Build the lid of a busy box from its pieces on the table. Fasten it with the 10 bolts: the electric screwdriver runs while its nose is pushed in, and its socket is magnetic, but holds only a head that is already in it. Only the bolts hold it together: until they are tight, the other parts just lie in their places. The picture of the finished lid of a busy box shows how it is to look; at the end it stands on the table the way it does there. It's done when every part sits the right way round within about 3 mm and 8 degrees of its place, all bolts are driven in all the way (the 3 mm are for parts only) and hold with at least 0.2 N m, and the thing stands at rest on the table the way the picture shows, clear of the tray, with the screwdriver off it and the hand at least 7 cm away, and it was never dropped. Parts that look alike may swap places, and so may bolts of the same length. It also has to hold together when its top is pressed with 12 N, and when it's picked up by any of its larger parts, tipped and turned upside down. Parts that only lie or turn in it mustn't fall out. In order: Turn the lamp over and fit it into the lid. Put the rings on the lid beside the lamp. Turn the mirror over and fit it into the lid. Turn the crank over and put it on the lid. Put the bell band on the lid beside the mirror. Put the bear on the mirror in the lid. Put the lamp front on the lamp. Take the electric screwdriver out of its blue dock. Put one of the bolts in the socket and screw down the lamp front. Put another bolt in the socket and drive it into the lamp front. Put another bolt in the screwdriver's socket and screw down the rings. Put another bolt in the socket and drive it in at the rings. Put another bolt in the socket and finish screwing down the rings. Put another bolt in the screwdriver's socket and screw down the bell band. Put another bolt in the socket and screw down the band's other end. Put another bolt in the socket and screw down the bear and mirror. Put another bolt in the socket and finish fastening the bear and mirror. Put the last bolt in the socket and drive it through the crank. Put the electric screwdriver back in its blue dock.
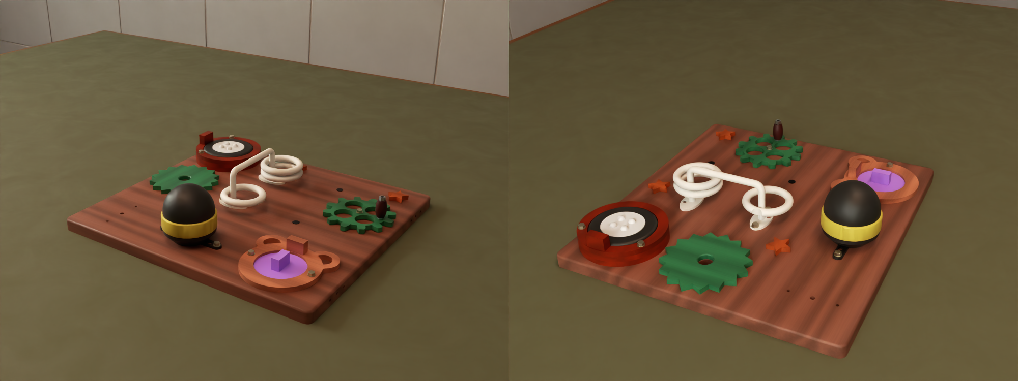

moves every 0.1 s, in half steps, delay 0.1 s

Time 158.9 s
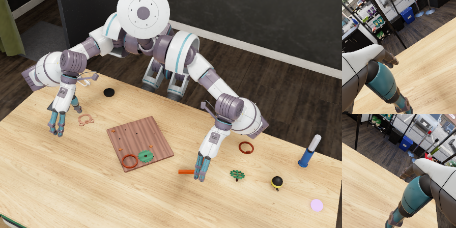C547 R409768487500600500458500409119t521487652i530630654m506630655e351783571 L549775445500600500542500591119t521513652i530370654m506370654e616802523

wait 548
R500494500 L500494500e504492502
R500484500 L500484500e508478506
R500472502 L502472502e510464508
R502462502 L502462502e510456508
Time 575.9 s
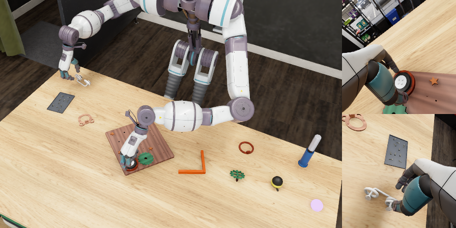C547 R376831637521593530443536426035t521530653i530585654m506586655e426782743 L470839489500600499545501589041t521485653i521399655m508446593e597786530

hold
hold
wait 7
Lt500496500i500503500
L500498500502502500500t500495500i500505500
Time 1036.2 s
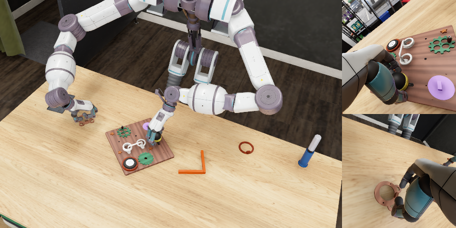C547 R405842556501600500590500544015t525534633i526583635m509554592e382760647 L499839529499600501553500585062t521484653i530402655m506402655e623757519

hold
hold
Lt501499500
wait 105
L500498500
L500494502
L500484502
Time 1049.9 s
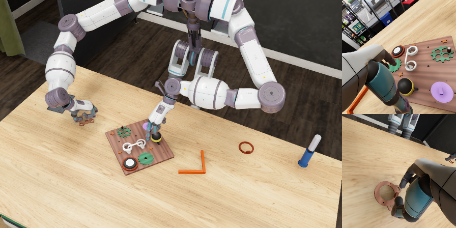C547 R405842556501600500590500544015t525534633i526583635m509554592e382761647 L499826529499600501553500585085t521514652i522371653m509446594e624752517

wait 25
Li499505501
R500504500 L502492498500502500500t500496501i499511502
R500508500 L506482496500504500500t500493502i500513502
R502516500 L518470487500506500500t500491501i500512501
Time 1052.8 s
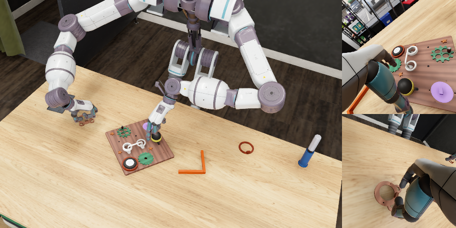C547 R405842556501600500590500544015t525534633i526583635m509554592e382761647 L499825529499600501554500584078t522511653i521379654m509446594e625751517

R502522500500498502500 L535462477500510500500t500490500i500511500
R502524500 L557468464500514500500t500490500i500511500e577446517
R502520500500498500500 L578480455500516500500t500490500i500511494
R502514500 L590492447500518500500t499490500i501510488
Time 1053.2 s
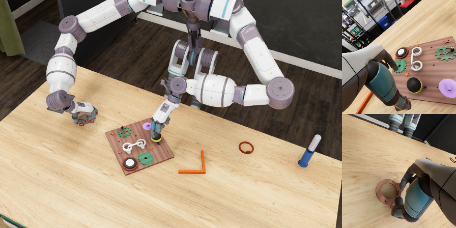C547 R405846556500600500590500544015t525534633i526583635m509554592e383762646 L506819525499600500559500581060t522500653i521393655m509446594e634744518

R502508498i500499500 L594498443500518500500t500491499i502509484e608446552
R500502498t500504500i500496500 L594500439500518500500t500491494i502508487
Rt500502500i500498499 L594502439502518500500t502490487i502508493
Rt500504499i500496499m500500497 L594502439502518500500t502489482i501509497
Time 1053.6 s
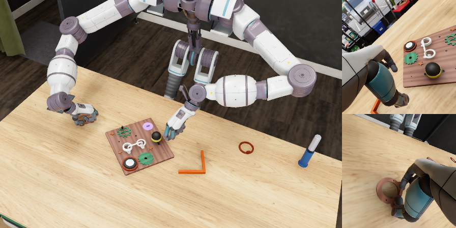C547 R406848556500600500589500545012t525535633i526580635m509554592e383763645 L527818512500600500570500571037t522485650i524409636m509446594e660731531

Rt500505498i501495498m500499496 L596500441500518500500t502491486i501506499e574454559
Rt500505498i501495498m500500496 L596500447500518500500t501491493i501505500
Rt500506498i501495498m500500496 L598500455500516500500t500491498i500502500
Rm500500496 L599502469502516500500t500501502m500500499
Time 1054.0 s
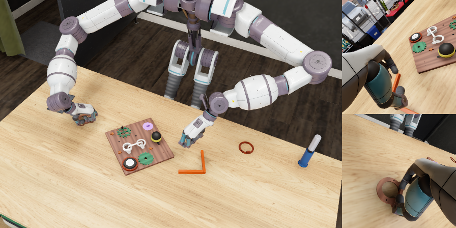C547 R406848556500600500589500545005t525540631i527576633m509554588e383763645 L547818501500600500579500562020t524472634i526417635m509446594e674723544

Rt501505499i501495499m500500496 L603498484500518500500t500501499i500504499m500500498
Rm500500496 L604498502500518500500t500498498i501506498m500501496
Rt501505499i501494498m500500496 L606498516500518500500t500493496i501508497m500501496
Rt500506498i500493498m500500496 L605500526502518500500t501493498i501505498m500500496
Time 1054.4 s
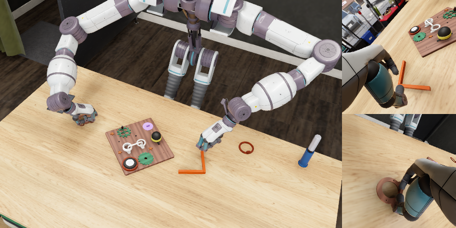C547 R406848556500600500589500545003t525541632i527575634m509554583e383763645 L568818499500600500586500551015t524470633i526422634m509446590e686718559

Rt500507498m500501497 L607500530502518500500t500498501i499494502m500499503
Ri501493498 L607502530502518500500
Ri501493497m500501499 L605502530500518498500
L601508532500518498500e531486575
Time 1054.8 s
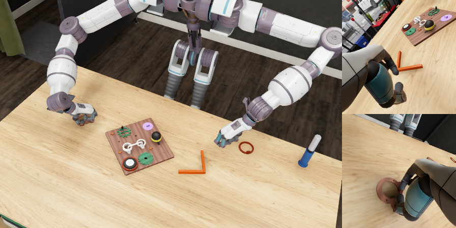C547 R406848556500600500589500545003t524541632i527575635m509555579e383763645 L589818504499600500592501540013t524466633i526418635m509446592e696713576

L595516533502518498500
L585530531502518500500
L575546525502520500500
L561564518502518498500
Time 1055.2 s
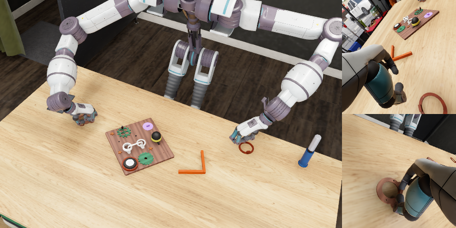C547 R406848556500600500589500545003t524542632i527575635m509556579e383764645 L608822511499600499596501529014t524466633i526417635m509446592e700711587

L546574510502516498500
L532570507500514498500
L520558505500512500500
L514542504500508500500
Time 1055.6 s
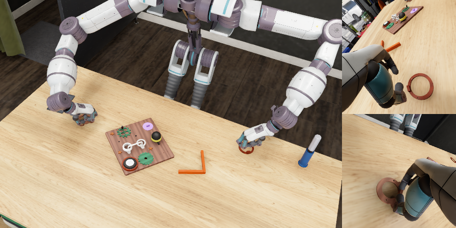C547 R406848556500600500589500545004t524541632i527575635m509556579e383764646 L617835513499600500598501519014t524466633i526417635m509446592e699713584

L508528504
L504514502500502498500
hold
L500500500
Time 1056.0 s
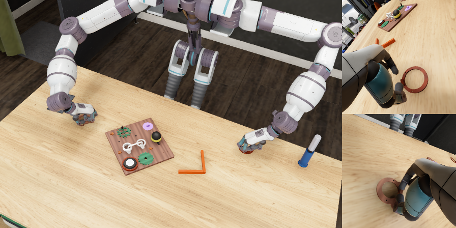C547 R406848556500600500589500545003t524542632i527575635m509556579e383764645 L619841514500600500599500515014t524466633i526417635m509446592e697714581

Rt501507498
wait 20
R500500500
R500494500
R500486500
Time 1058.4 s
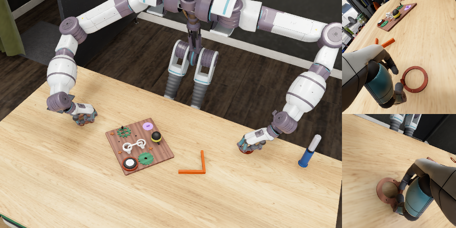C547 R406848556500600500589500545003t524542632i527575635m509556579e383764646 L619841514500600500599500515014t524466633i526417635m509446592e697714581

R502472500500502500500e496482504
R506458500500508500500 Le500504502
R516436499500520500500e487474522
R528430501502528500500 Le500506502
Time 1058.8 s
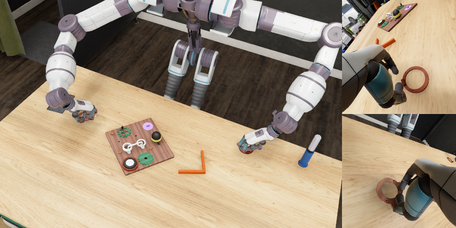C547 R407840557500600501592500539003t524542633i527575635m509556579e381761648 L619842514500600501599500515014t524466633i526417635m509446592e697714581

R530412493498534500500e483464535
R538432501502538498500
R542428495500540498500
R550444496500538498500
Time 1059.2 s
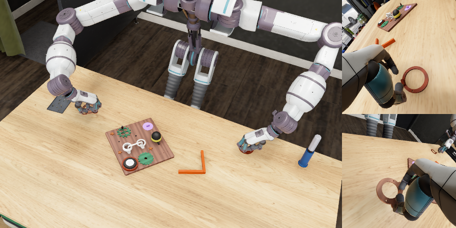C547 R413825555499600500598501518003t524542633i527575635m509556579e378755654 L619841514500600500599500515014t524466633i526417635m509446592e697714581

R560458494500538498500
R570468492498538498500
R582482493498540498500
R588490493498540498500e499498516
